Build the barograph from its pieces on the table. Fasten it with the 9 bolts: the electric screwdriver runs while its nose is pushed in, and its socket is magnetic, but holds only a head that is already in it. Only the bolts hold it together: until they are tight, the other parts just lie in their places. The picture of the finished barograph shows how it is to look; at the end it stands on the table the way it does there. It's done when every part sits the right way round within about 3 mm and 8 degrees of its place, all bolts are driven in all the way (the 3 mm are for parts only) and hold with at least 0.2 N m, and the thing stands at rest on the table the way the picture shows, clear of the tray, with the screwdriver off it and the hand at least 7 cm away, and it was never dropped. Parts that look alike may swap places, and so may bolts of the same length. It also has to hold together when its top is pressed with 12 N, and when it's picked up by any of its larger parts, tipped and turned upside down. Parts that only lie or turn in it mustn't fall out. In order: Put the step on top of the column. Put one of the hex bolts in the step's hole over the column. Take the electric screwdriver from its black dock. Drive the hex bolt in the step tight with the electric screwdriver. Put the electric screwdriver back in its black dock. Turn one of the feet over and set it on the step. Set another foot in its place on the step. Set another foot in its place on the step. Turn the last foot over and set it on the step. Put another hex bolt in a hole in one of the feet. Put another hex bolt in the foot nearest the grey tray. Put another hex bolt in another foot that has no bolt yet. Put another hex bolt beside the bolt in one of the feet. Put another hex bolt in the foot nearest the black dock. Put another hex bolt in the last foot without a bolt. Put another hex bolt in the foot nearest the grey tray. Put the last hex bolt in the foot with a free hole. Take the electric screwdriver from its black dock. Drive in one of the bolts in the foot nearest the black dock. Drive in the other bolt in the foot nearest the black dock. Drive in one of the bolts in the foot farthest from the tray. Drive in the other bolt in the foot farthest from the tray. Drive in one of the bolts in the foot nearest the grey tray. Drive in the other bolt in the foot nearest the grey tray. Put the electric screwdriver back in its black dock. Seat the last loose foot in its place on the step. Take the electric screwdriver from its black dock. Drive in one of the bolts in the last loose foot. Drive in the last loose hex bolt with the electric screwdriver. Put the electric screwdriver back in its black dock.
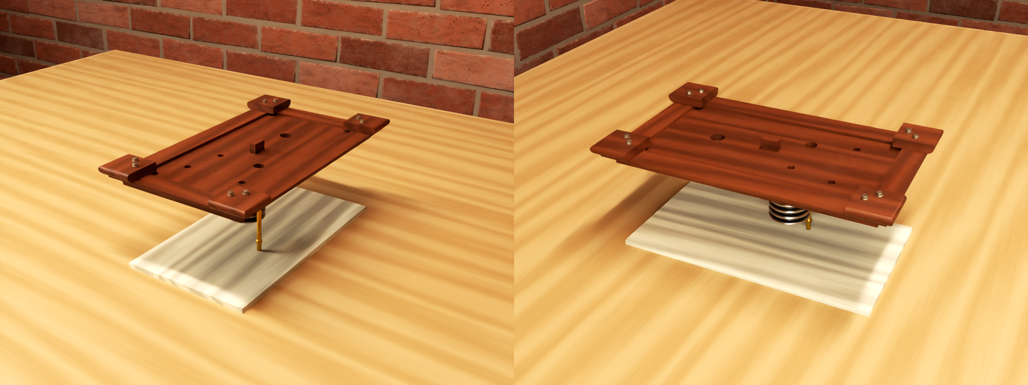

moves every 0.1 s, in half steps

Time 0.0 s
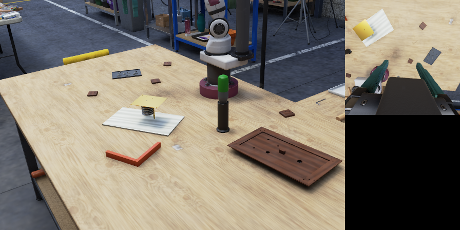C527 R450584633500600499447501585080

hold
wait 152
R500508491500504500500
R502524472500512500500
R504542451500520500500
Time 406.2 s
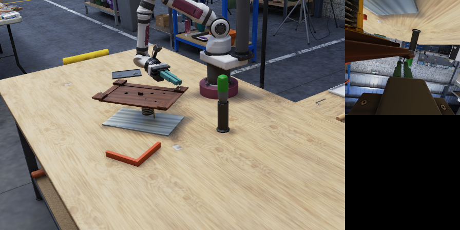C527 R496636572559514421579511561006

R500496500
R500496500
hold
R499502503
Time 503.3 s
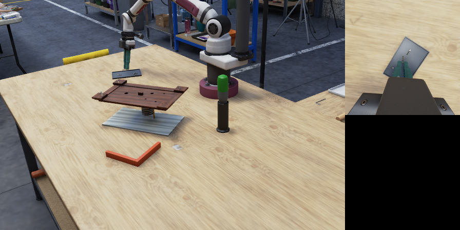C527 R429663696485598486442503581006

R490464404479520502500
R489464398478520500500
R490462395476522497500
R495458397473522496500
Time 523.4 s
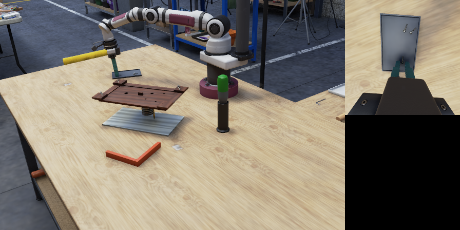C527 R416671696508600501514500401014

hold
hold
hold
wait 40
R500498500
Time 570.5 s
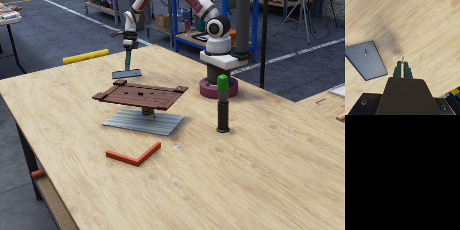C527 R433657672483597481489479403006

R505466394483454542500
R504466393483454542500
R503466391481456543500
R503468391481456543500
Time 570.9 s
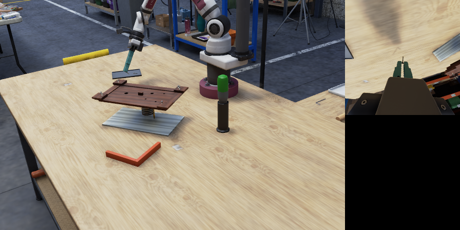C527 R435649646461583460534472410006

R505466390481458543500
R507462389480460544500
R507458391478460545500
R509458394478462545500
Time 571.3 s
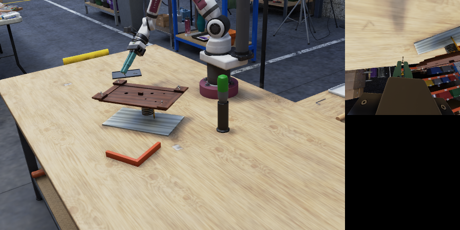C527 R436641623453563438567479428006

R510458396476464546500
R511462398475466544500
R513468410479470538500
R511474429481478530500
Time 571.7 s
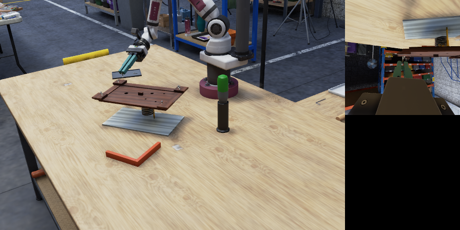C527 R438634604454541421584492447006

R507492456486486521500
R503510480
R501510493497498504500
hold
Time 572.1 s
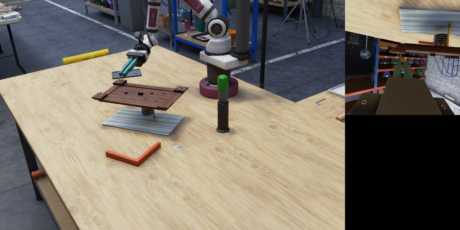C527 R440634596457529415589499455006

hold
R500500500
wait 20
R498502501
R496502500
R493502499
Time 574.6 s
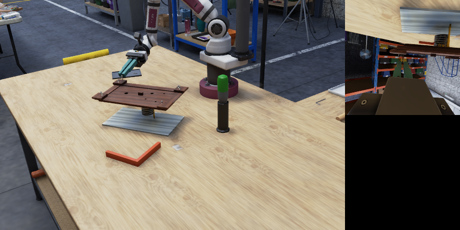C527 R439634596457529415589499455006

R493504499
R496506500
hold
R500504500
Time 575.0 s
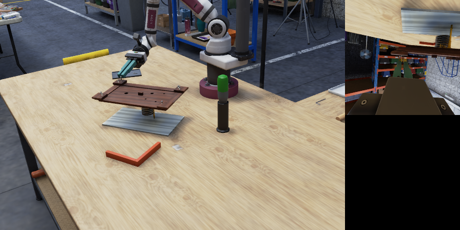C527 R438635596457529415589499455006

R500506500
R500506500
R500506500
hold
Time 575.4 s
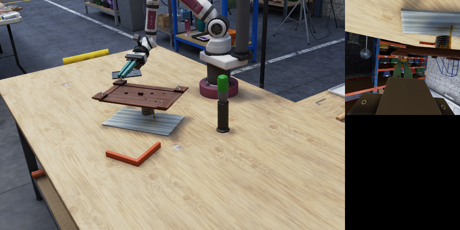C527 R438636596457528414589499455006

R500506500
hold
hold
hold
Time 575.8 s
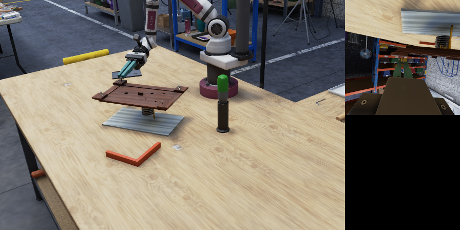C527 R438636596457528414589499455006

hold
hold
hold
hold
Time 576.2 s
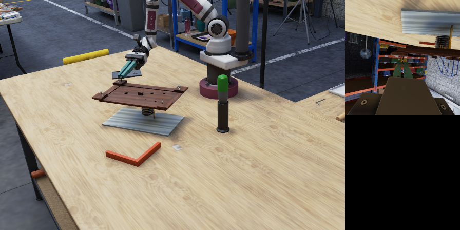C527 R438636596457528414589499455006

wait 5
R500504500
R500500500
R500496500
R503498501
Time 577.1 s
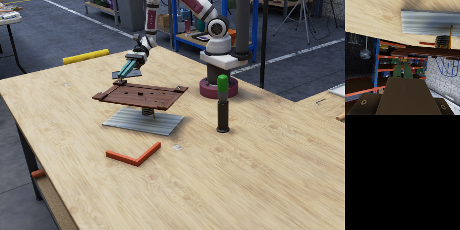C527 R438635596457529415589499455006

R504500503
R503502501
R502504499
R500506500
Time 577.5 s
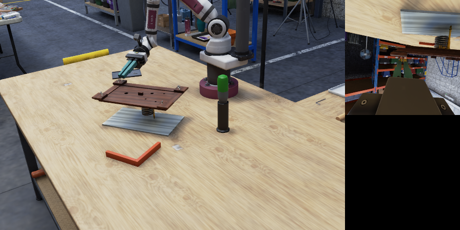C527 R439636596457529415589500455006

hold
R500502500
hold
hold
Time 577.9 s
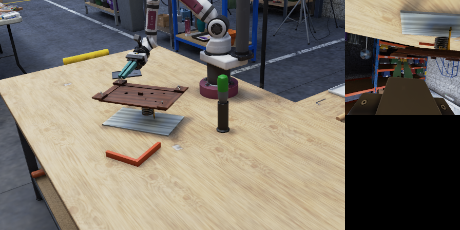C527 R439636596457529415589500455006

hold
hold
hold
hold
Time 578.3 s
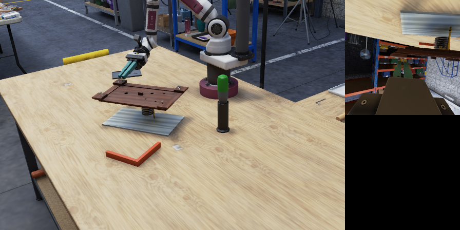C527 R439636596457529415589499455006

hold
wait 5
R500504500
R498508501
R498508501
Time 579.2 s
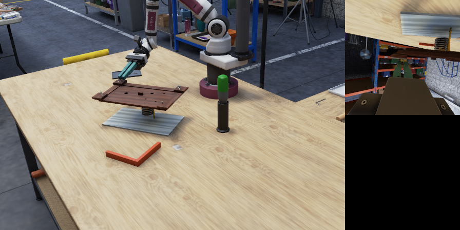C527 R439637596457529415589499455006

R500504500500500500514
R500502500500500500506
R500500500
hold
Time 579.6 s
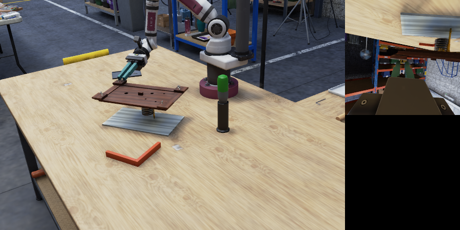C527 R439638596457529414589499455012

hold
hold
hold
hold
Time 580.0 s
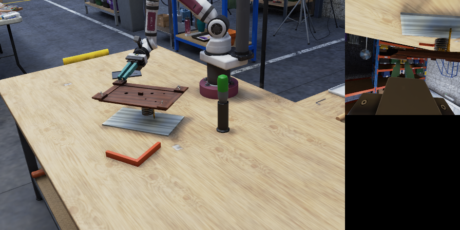C527 R439638596457529415589499455012

hold
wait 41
R502488504
R502476508
R502476521504502496500
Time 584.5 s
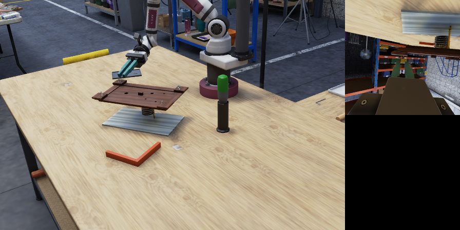C527 R439634597457529415589499454012

R501486538509506491500
R499506561516514483500
R497526582522522473504
R493534596527528469500
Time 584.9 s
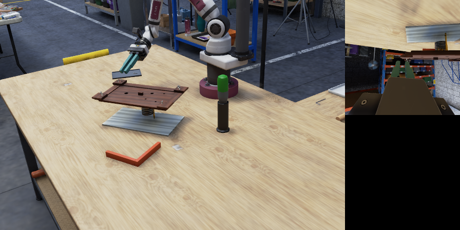C527 R439636609453543423584494446013

R489536602529530465500
R488534605528532463497
R489532607528532463500
R490534604528532461500
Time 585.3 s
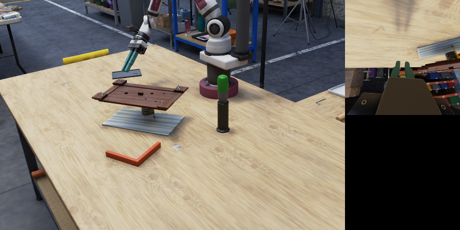C527 R437644635455572447564485425013

R492536603526534462500
R493536605526536462500
R495536606523536461500
R496536607523536461500
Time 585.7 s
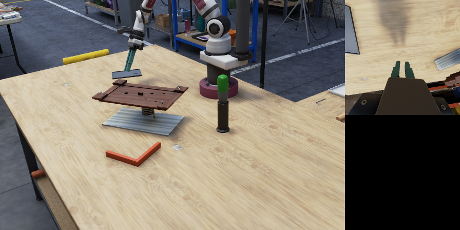C527 R436651654466588467542483411013

R498536606522536460504
R498536606520536461500
R501536607520536461500
R504532610519536459497
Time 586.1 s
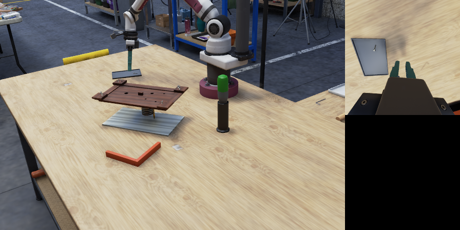C527 R436659677488598485513487402017

R506528609519536459500
R504524597518532464500
R500524579514526470500
R498528550510518479500
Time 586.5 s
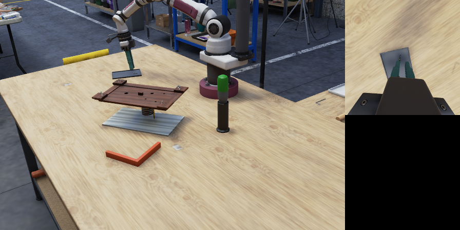C527 R436664698513599495487497401014

R499530521
R498522505
hold
hold
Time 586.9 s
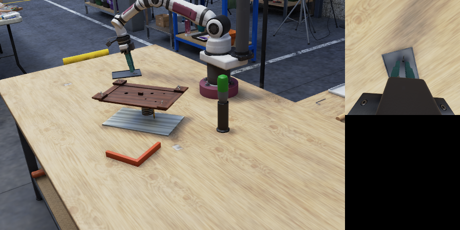C527 R436668700517598497484500401014

R500500500
hold
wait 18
R500500500500502500500
R502504499500504500500
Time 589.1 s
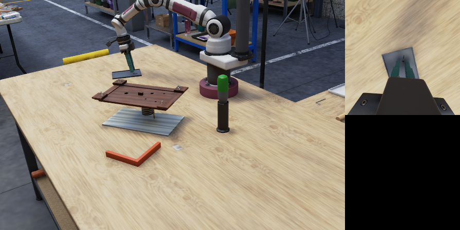C527 R436668700517599497483500401014

R501508497500506500500
R501510497500506500500
R499510498
R500512500
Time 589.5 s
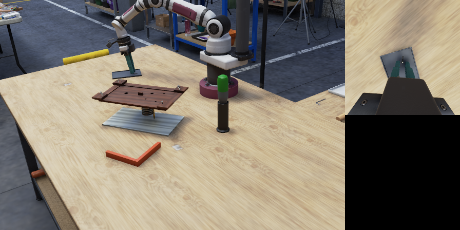C527 R437670700517599496480500402014

R498510501
R498506501
hold
hold
R500504500500500500486
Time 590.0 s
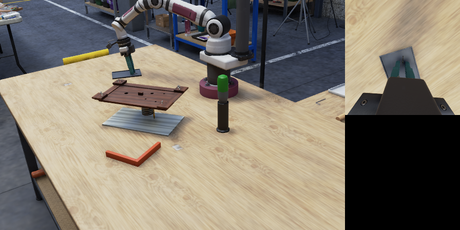C527 R436671700517598496480500402014

hold
hold
hold
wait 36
R499502498
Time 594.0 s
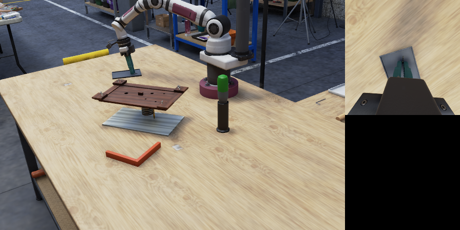C527 R436671700517598496479500402006

R501490497
R503474496
R502462486496494502500
R498460470493488504500
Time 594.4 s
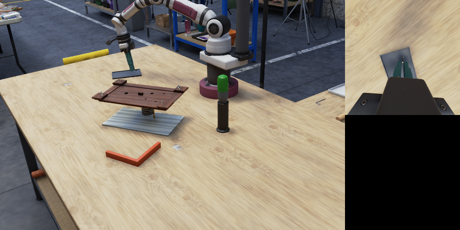C527 R436666699516599496481499402006

R495464442488478504500
R494466418483466506500
R493464403479462511500
R490462397476462510500
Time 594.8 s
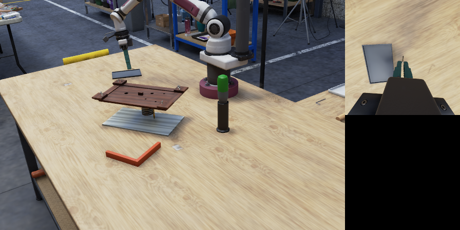C527 R435657680511599488508487401006

R490464397478460509500
R492466396478460509500
R491464395476458510500
R490460393473458509500
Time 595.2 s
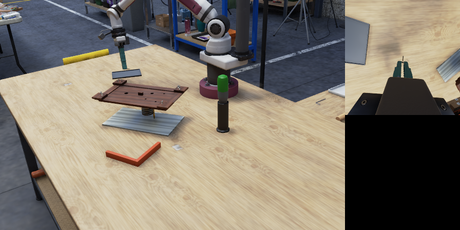C527 R433650657509597476539474412006

R499460393473458509500
R507464394473456509500
R510468392471454510500
R515472392471456510500
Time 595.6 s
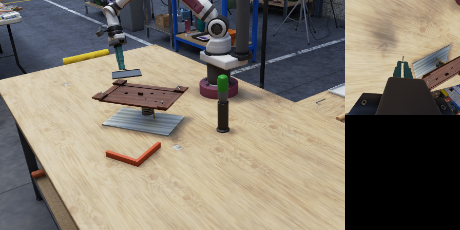C527 R434642634513591462567464435006

R517472393471456508500
R521470395471454508500
R527472394469454509500
R532476394468456507500
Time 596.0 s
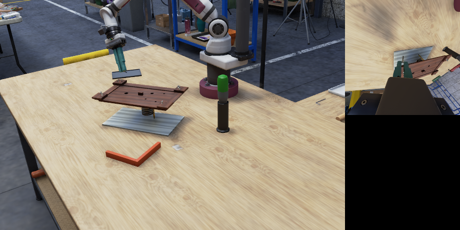C527 R439636611521583449586459470006

R538482393465454506500
R542486393465454506500
R549488397465454506500
R554490403464456505500
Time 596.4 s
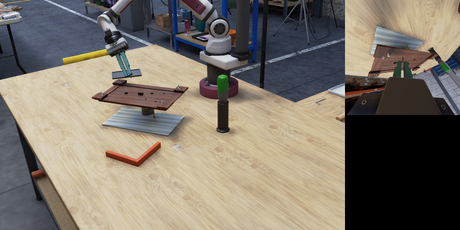C527 R449633589536572440592462511006

R554494408464456505500
R555496409463456503500
R560496411462458501500
R565492411462460501500
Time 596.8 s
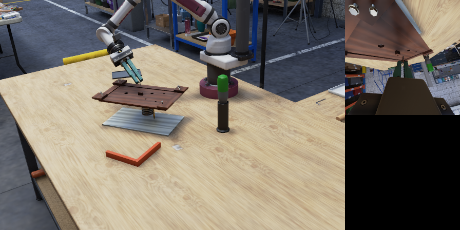C527 R461632569554557438583472548006

R568490414462460499500
R569492420463462498500
R570492422462464497500
R568492425463464494500
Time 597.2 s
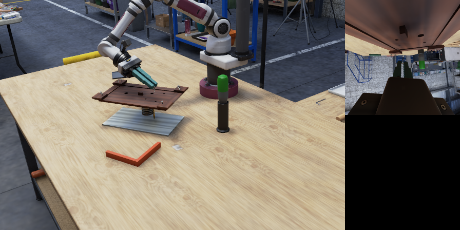C527 R476630552572540443565489575006

R559496434468470494500
R546502445473478496500
R528512463482486496500
R513522482492494497500
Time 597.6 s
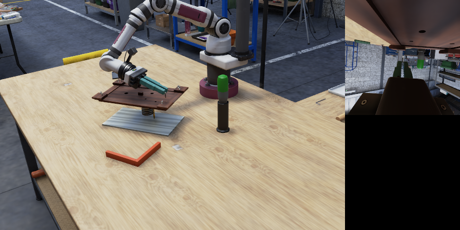C527 R485632542582529450552500585006

R504518494
hold
hold
R500500500
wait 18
R499502498
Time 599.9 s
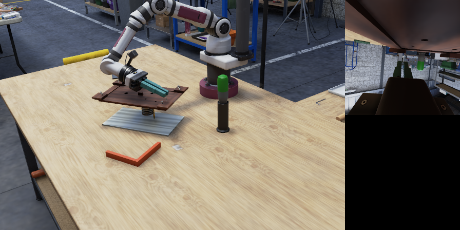C527 R485633541581529449553500585006

R500504496
R500504496
R500504496
R501504497
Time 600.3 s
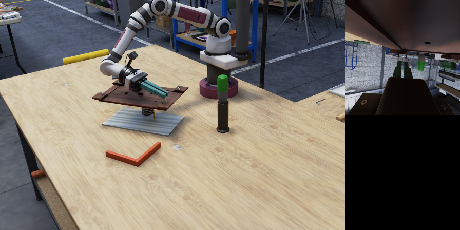C527 R485634540581529449553500585006

R502506499
R500508500
R499506498
R500506500
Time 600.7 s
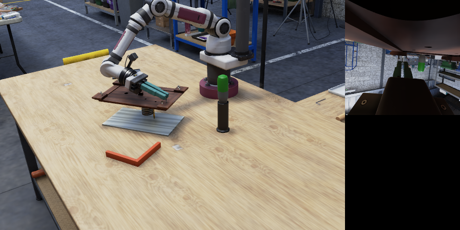C527 R485635540582528449553500585006

hold
hold
hold
hold
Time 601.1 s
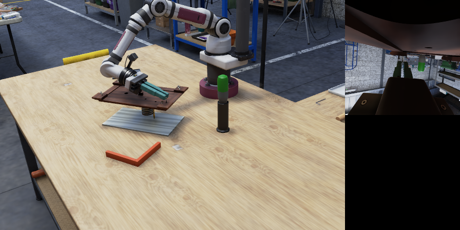C527 R485635540582528449553501585006

hold
hold
hold
hold
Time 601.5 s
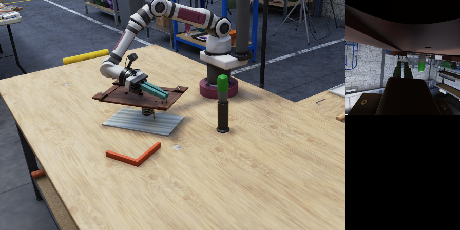C527 R485635540582528449553501585006

hold
hold
hold
hold
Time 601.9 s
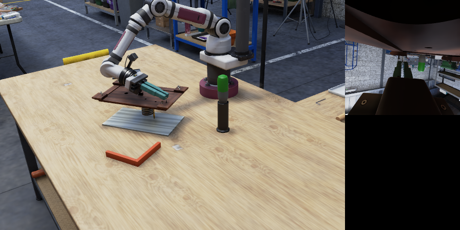C527 R485635540582528449553500585006

hold
R500502500
R500498500
hold
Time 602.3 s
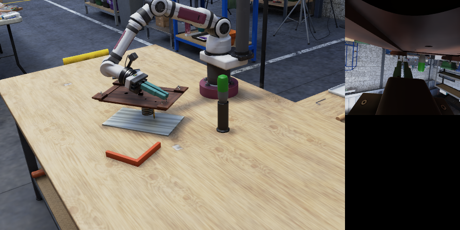C527 R485635540581529449553500585006

R498498501
hold
R498502501
R500506500
